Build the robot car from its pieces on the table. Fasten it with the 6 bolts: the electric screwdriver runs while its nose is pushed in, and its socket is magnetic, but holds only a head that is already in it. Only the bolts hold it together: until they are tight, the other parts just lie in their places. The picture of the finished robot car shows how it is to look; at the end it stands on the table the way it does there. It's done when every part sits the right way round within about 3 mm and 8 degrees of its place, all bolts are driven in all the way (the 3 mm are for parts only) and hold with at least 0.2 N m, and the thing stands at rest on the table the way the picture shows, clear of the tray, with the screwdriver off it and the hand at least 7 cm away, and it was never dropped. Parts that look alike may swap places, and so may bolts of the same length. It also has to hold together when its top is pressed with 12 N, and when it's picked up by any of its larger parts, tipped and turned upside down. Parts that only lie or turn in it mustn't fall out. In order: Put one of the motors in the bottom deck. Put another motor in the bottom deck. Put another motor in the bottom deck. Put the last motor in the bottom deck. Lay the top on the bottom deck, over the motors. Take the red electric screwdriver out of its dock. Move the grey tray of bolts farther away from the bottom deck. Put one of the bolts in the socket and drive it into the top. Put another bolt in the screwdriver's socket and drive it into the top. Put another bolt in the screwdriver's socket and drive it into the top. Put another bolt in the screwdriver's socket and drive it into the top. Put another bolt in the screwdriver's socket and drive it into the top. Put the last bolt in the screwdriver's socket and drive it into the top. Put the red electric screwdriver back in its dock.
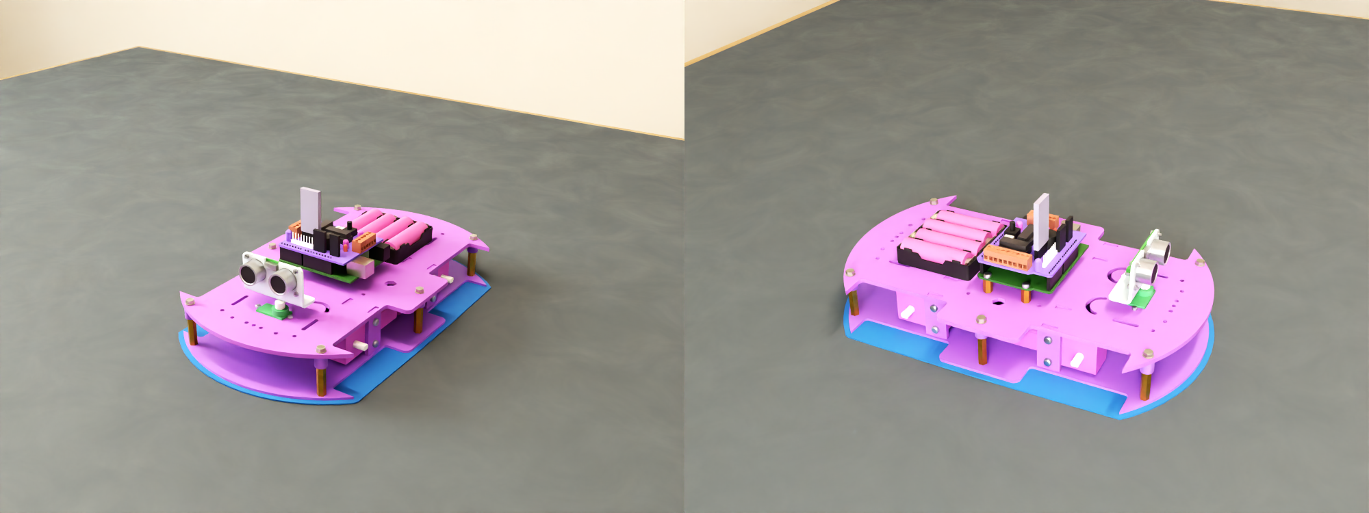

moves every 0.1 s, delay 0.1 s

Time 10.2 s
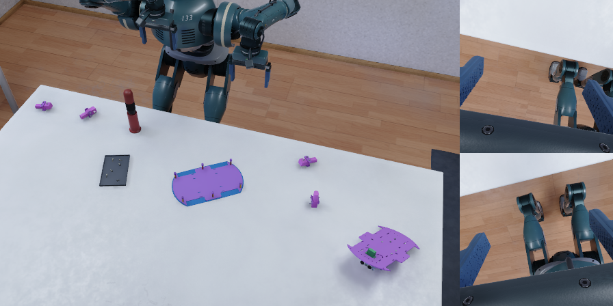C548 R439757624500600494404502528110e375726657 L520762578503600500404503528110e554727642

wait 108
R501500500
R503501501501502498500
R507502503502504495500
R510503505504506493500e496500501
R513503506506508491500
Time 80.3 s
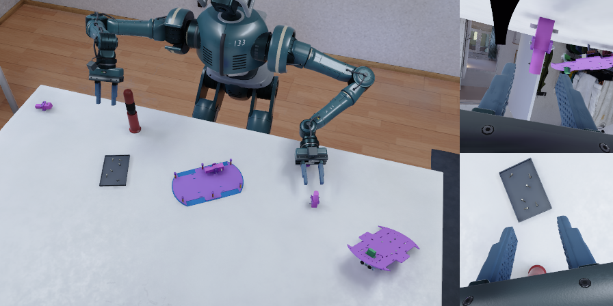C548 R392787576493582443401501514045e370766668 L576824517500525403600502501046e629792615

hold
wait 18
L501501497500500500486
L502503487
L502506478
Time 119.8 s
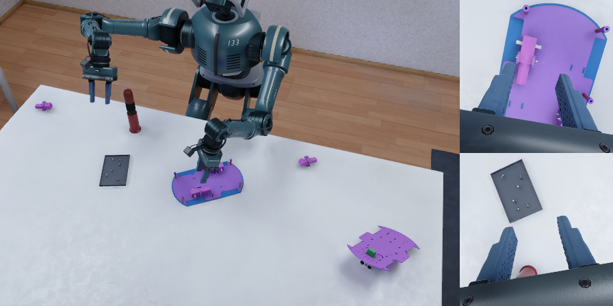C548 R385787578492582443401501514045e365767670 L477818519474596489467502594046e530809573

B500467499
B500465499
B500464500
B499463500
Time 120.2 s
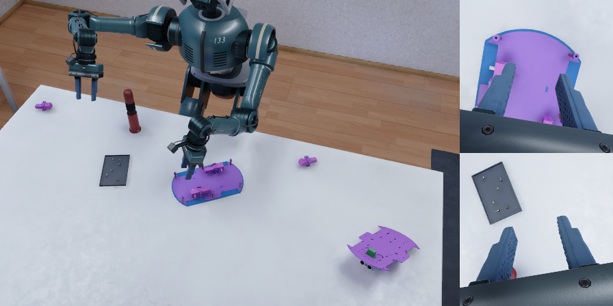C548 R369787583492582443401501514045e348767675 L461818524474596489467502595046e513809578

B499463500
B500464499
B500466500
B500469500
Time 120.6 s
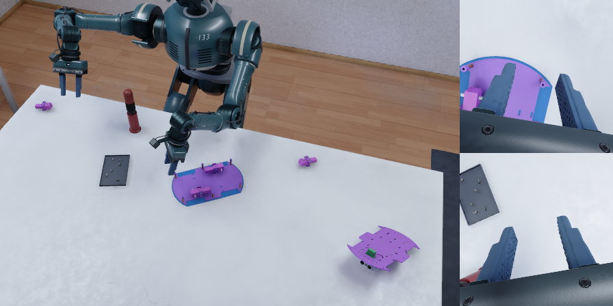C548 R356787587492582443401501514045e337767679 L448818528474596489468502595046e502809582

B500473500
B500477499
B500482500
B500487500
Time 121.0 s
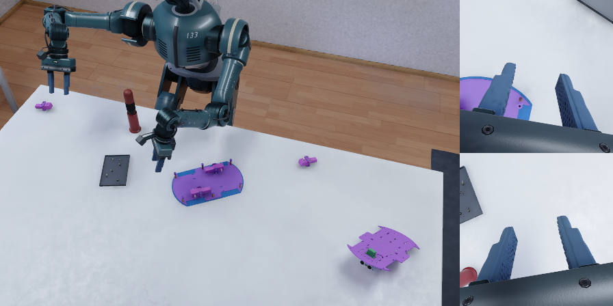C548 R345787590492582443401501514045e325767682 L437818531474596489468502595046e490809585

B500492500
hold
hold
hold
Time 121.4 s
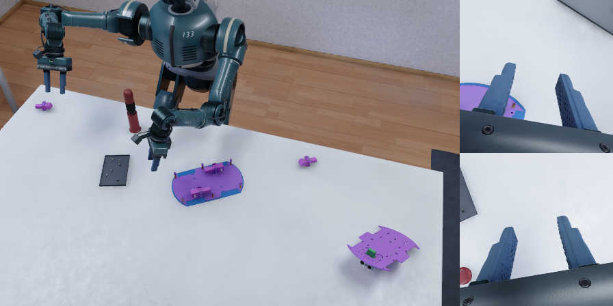C548 R343787591492582443401501514045e321767684 L434818532474596489468502595046e487809586

hold
hold
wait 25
L502500500
L512500502
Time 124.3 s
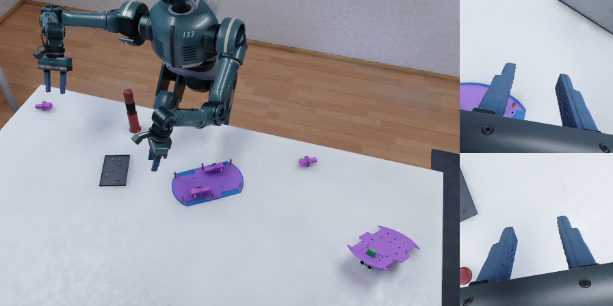C548 R343787591492582443401501514045e322767683 L435818532474596489468502595046e487809586

L525501504499499501500e527510499
L539501506499499502500e546512497
L548502509499499503500e558511499
L552501510500499503500e564507502
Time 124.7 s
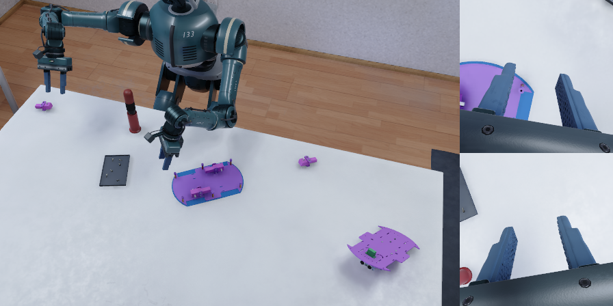C548 R343787591492582443401501514045e322767683 L447818534473595488466503594046e497813586

L553500510500499503500e566501505
L553500509500500503500e567495508
L553500509499500503500e568490513
L552501509499499503500e567484518
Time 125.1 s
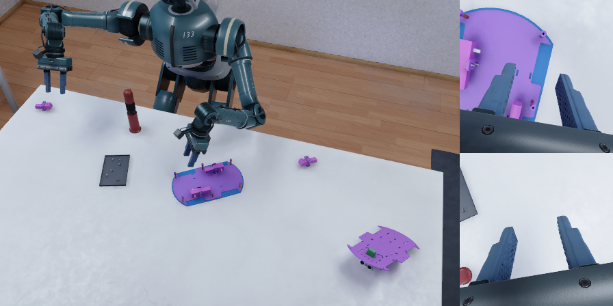C548 R343787591492582443401501514045e322767683 L469818538469594486466502594046e524814587

L551501510e563481523
L552500510500499502500
L552500510500499503500
L552500510499499503500
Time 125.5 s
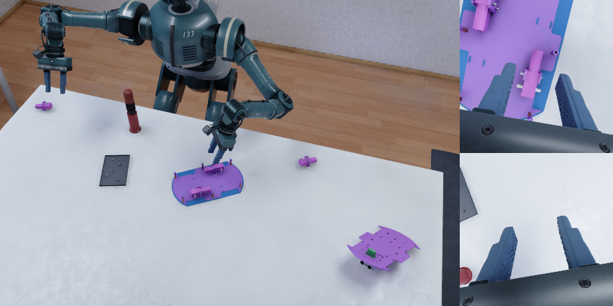C548 R343787591492582443401501514045e322767684 L491819542466593484464502593046e551808596

L552501510499499503500e541485535
L552501510499499503500
L551501511
L551500511500499502500
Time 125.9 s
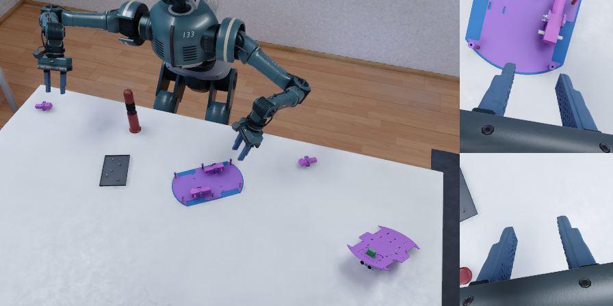C548 R343787591492582443401501514045e322767683 L513819546462591483463502593046e568802611

L551500510499499503500e521488534
L551500509
L552502510499499502500
L553502509500499502500
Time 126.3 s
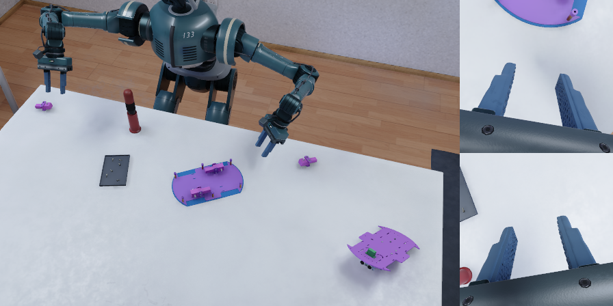C548 R343787591492582443401501514045e322767683 L535819550459589481462502592046e578797625

L553503509500499502500
L553502509500499502500
L552503510500498502500
L551503511500499502500e504495511
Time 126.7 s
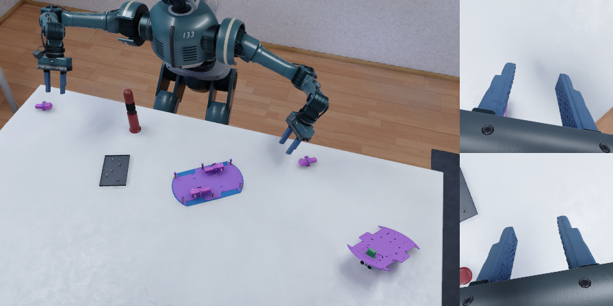C548 R343787591492582443401501514045e322767683 L560819554455587479460502592046e577804632

L551503511500499502500
L552502510500499502500e507486506
L549503509500499502500e507483503
L536511505500499502500
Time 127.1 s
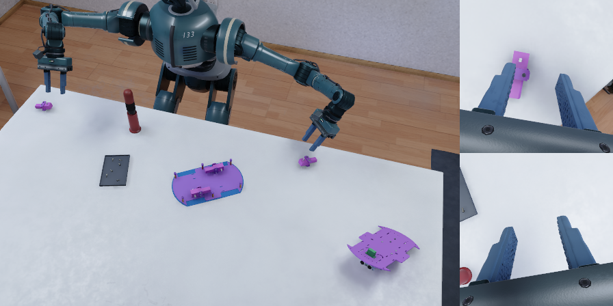C548 R343787591492582443401501514045e322767683 L581819558452585478459501591046e580798635

L521519502500499501500
L506520499500499500500
L498514498
L496507498
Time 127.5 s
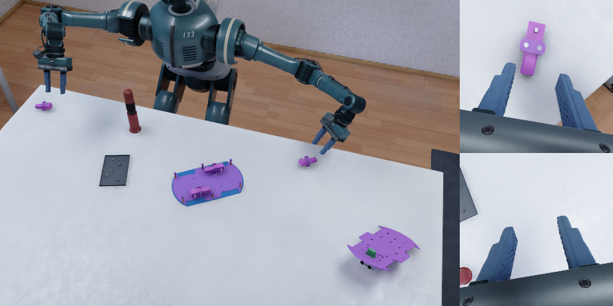C548 R343787591492582443401501514045e322767683 L586826558451584477459501591046e580799635

hold
L500501500
hold
hold
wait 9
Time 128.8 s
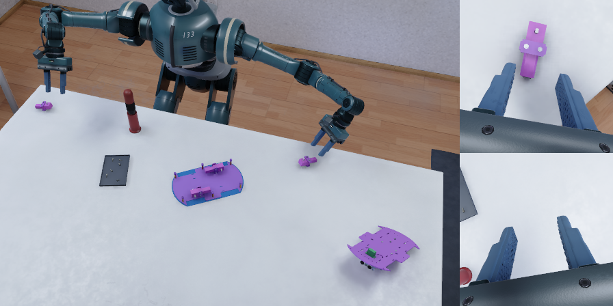C548 R343787591492582443401501514045e322767683 L585827558451584477458501591046e580799635

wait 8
L499505498500500500491
L498514494
L497521492
L495521493
L494518495e499501499
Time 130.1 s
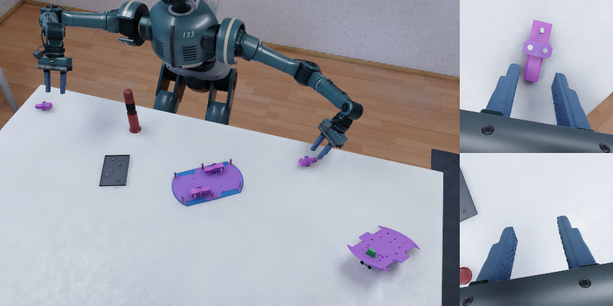C548 R343787591492582443401501514045e322767683 L585832556451584477458501591037e579800634

L494513496
L496508498
L498504499
hold
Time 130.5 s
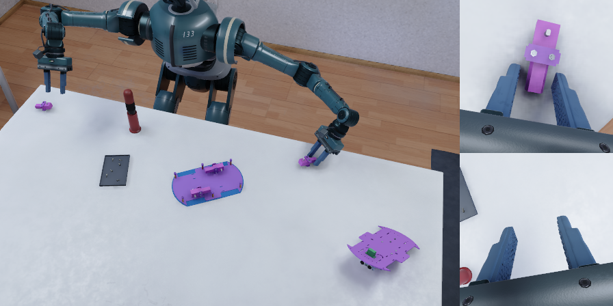C548 R343787591492582443401501514045e322767684 L582838554451584477458501591037e579801634

hold
L500500500501500500463
hold
hold
hold
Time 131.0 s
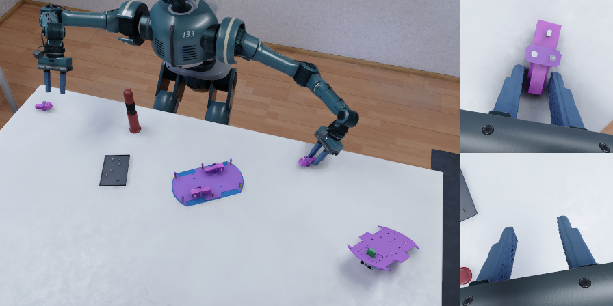C548 R343787591492582443401501514045e322767684 L582838554451584478458500591023e579800634

hold
hold
hold
hold
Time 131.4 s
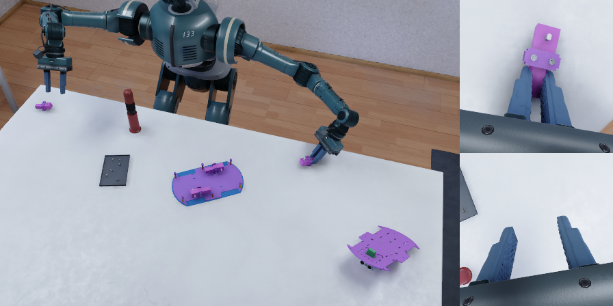C548 R343787591492582443401501514045e322767684 L582838554451584478458500591013e579800634

hold
hold
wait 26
L500500500
L500491500
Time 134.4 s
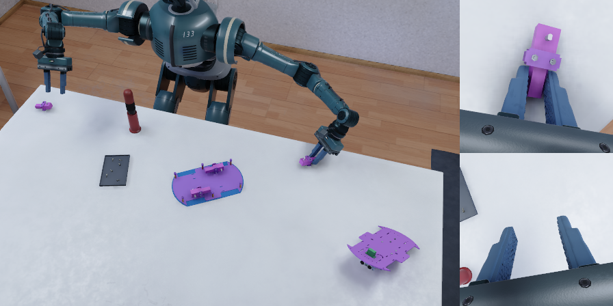C548 R343787591492582443401501514045e322767684 L582838554451584478458500591019e579800634

L500478500
L499463500500501495500
L497453501501503488500
L497460501502506480500
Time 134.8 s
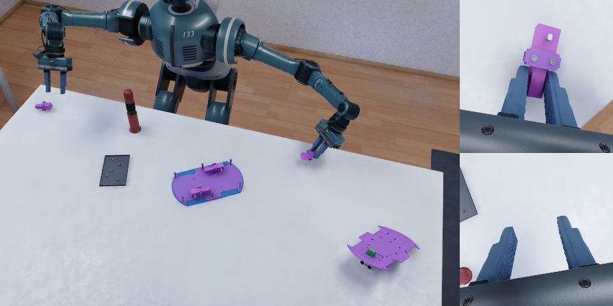C548 R343787591492582443401501514045e322767684 L582827554455587478459502591019e580798634

L497475500503507474500
L498490500503508470500
L498497500503508469500
L498500500503508470500
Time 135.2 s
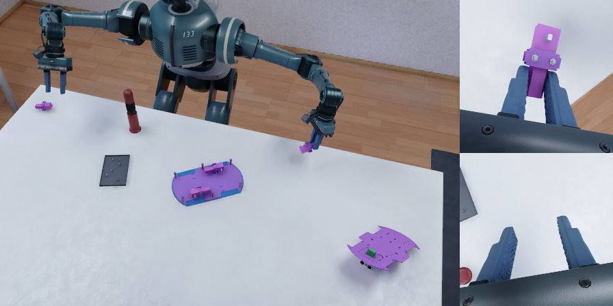C548 R343787591492582443401501514045e322767684 L580817554490598484472513595019e582790632

L498500499503508470500
L498499499503508470500
L498498499503508470500
L498497499503508470500
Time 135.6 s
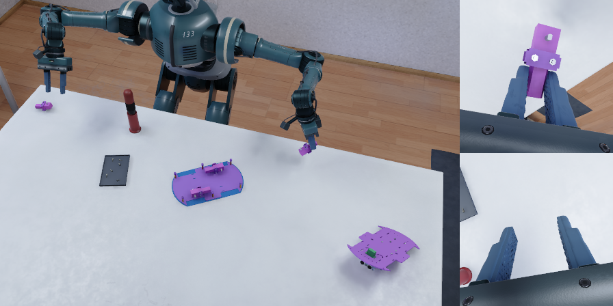C548 R343787591492582443401501514045e322767684 L578817553532594487490517598019e582784630

L497496499503508470500
L496496498503508470500
L496496498503508470500
L496500499503508471500e490477477
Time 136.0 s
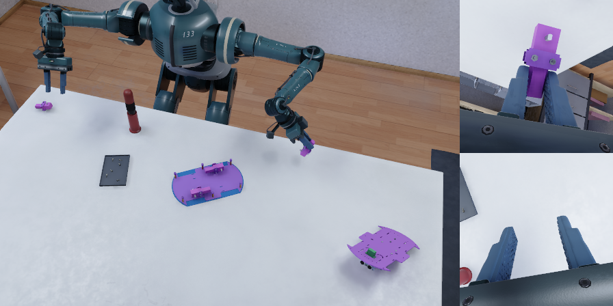C548 R343787591492582443401501514045e322767684 L575816553568571484509514599019e581775625

L495507499502507473500
L495515498502506478500
L497520498502504484500e477478467
L499521500501502491500
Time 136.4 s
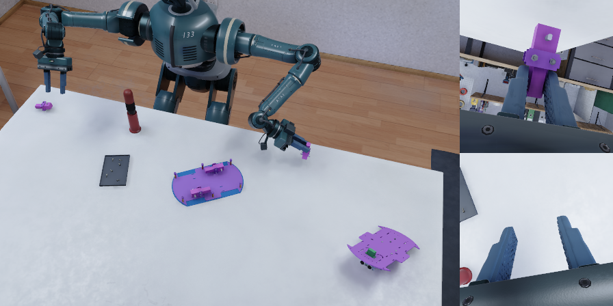C548 R343787591492582443401501514045e322767683 L573820552588543477523505597019e575765613

L500516501e487492484
L500510501
hold
hold
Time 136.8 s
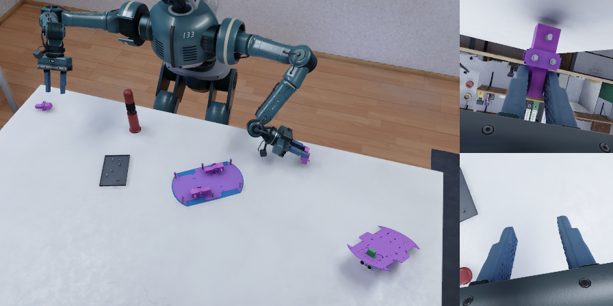C548 R343787591492582443401501514045e322767683 L573826553589538477524503597019e569760605

hold
hold
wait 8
L500502500
L500503500e496496495
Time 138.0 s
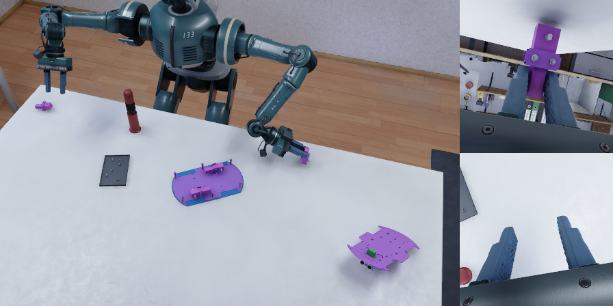C548 R343787591492582443401501514045e322767683 L573826552589538477524503597019e569761605

L500503499
L500503500e494494494
L500504500
L500503500e493494495
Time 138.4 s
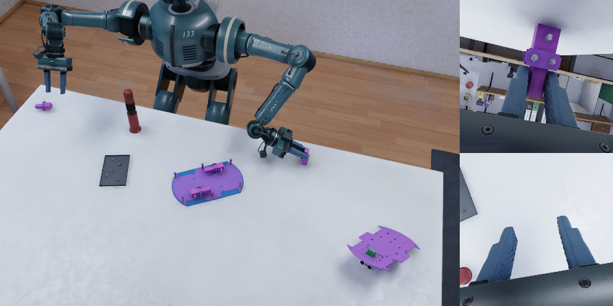C548 R343787591492582443401501514045e322766684 L573828552589538477524503597019e567759604

R500500500 L500500500500500500500e500500500
hold
hold
hold
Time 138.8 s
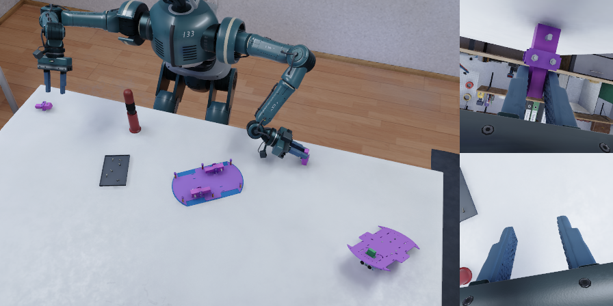C548 R343787591492582443401501514045e322767684 L573828552589538477524503597019e567758603

hold
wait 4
L500500500500500500518
hold
hold
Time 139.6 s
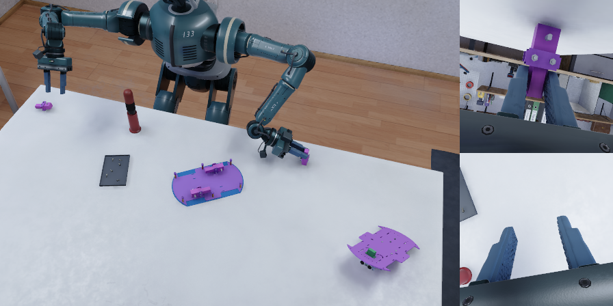C548 R343787591492582443401501514045e322767684 L573828552590538477524503597024e567758603

hold
L498499501500500500510
L489496502e493492495
L480491504e486484489
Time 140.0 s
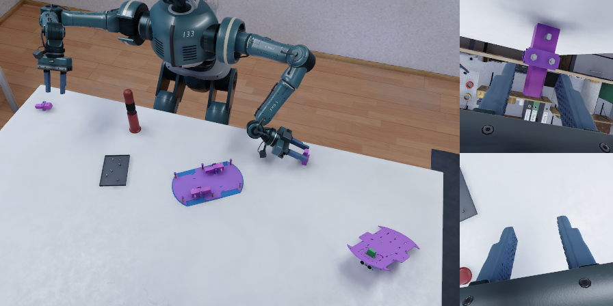C548 R343787591492582443401501514045e322767684 L572827553589538477524503597047e566758603

L475488505e482481487
L477489505e481481488
L483493504
L489495502e489490494
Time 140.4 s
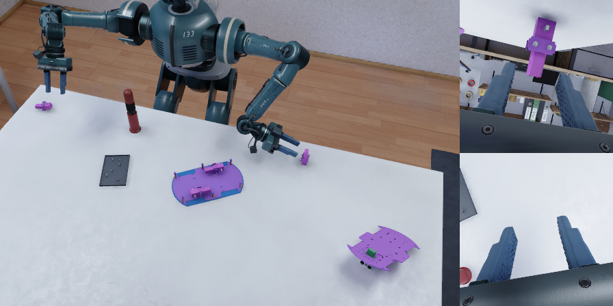C548 R343788591492582443401501514045e322767684 L562823555590538476524503597047e560751598

L495498501
hold
hold
hold
hold
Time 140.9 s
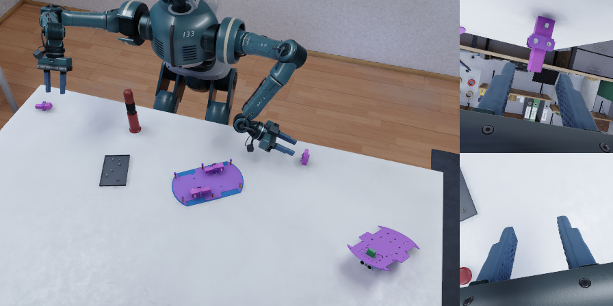C548 R343787591492582443401501514045e322767684 L560822555590538477524503597047e557749597

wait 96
L500493500e498492501
L500485500e495483504
L500483500
L500488501
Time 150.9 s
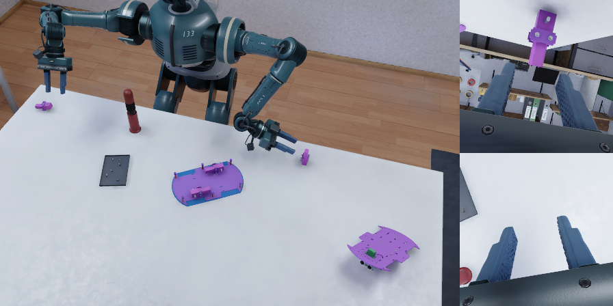C548 R343787591492582443401501514045e322766684 L560819555589538476524503597047e556745597

L500493501
hold
hold
hold
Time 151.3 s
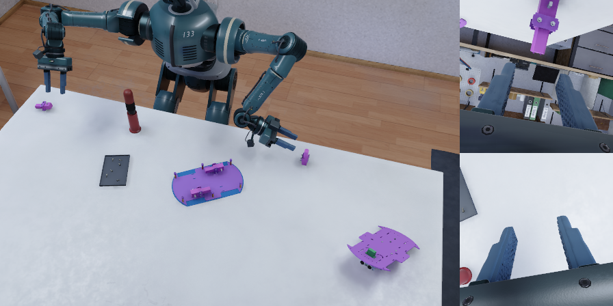C548 R343787591492582443401501514045e322767684 L560816555589538477524503597047e556743599

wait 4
L501500499500501499500
L504498499501502498500
L507496499502503496500
L510494499502504494500
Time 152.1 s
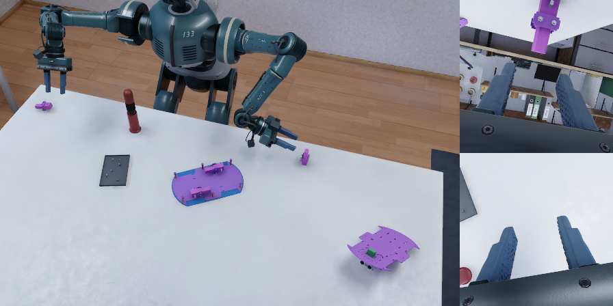C548 R343787591492582443401501514045e322767684 L561815555590537476525502597047e556743599

L514493499503506491500
L516491498504508489500
L518489498504509488500
L520487499505509486500
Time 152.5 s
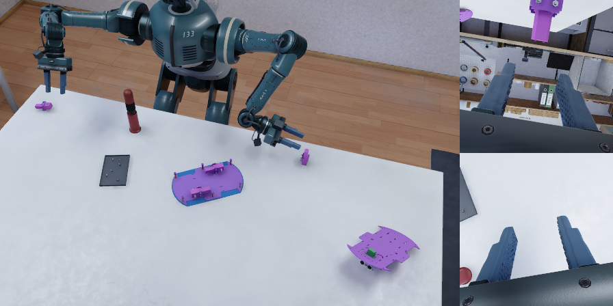C548 R343787591492582443401501514045e322767684 L566813555591527469533495594047e556741600

L521485500507510484500e502493506
L521484501508511483500e504494508
L520483502509512482500e504493509
L519483503511512481500e502491509
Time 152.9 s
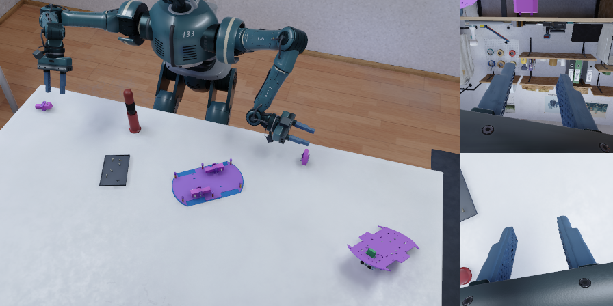C548 R343787591492582443401501514045e322767684 L575807555590510457544478587047e557738603

L518483505512512480500e502491509
L517484508513513479500e503491511
L514485511514513479500e503491512
L512486513515512479500e503491513
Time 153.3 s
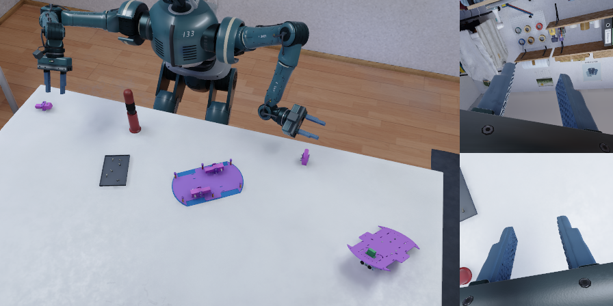C548 R343787591492582443401501514045e322767684 L584800558579492439548447570047e558733609

L509488513513512481500e504491514
L506490504504516490500e506493515
L502491493494521502500e507495516
L498493488491524509500e508497517
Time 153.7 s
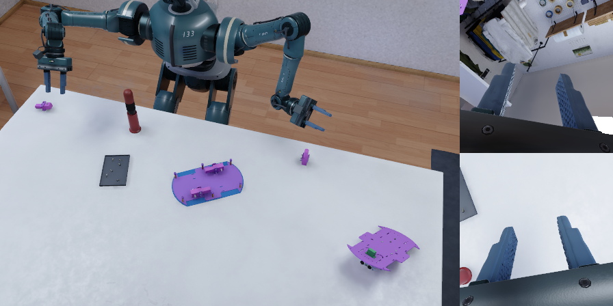C548 R343787591492582443401501514045e322767684 L587796562565486425546429553047e560730613

L495497490493525511500e509498517
L493499493494525513500e509499516
L491502494496525516500e509500515
L490506496499525517500e508501515
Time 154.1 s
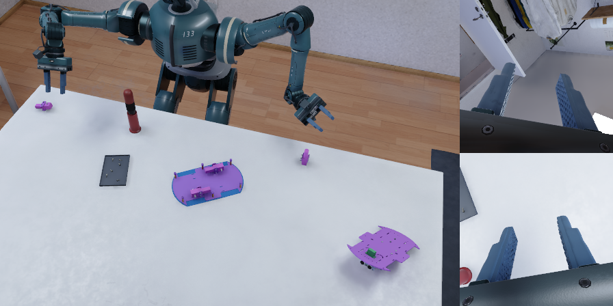C548 R343787591492582443401501514045e322766684 L586794558537484409573443539047e563729620

L490510500502523517500e508502515
L490514504505521516500e507502514
L490515508507520515500e507502513
L491518511509517514500e506502513
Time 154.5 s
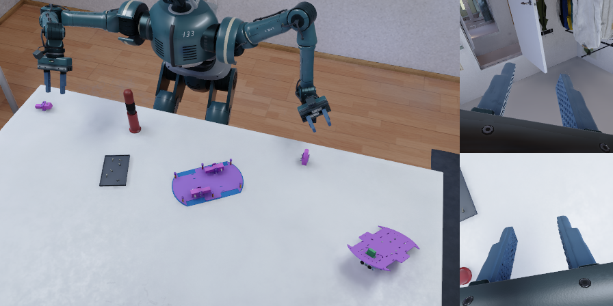C548 R343787591492582443401501514045e322767684 L583798558508492401593464510047e567730626

L492519513511515513500e506502512
L494520515512513511500e505502511
L495520516512511510500e505502509
L496519516511509508500e504502508
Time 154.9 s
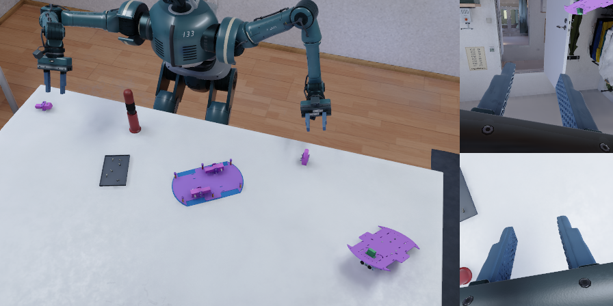C548 R343787591492582443401501514045e322767684 L581805564485507401597483484047e569731632

L497517515510507507500e503502507
L498515513510505506500e503502506
L499512511508504504500
L500509509506503503500e502501504
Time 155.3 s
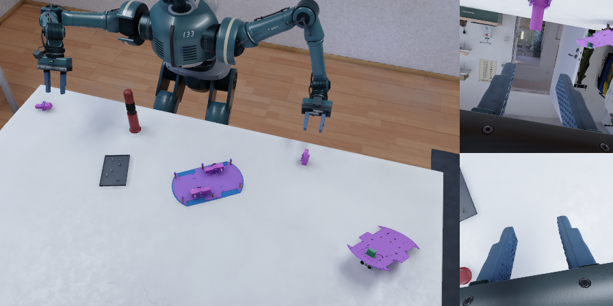C548 R343787591492582443401501514045e322767684 L580812570473520406596497472047e571732635

L499507507504502502500
L500503504502501501500
hold
hold
